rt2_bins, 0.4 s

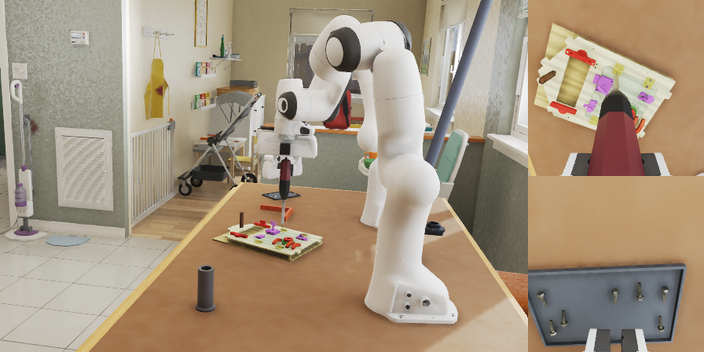R 477 -653 52, -1 0 -100, -71 -70 1, 8. L 401 -72 253, 0 0 -100, -100 0 0, 34. Camera 208 1623 590, 15 -96 -22, -99 -16 4

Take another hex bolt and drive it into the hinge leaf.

0 128 127 124 128 128 128 199 128 128 128 128 128 128 255
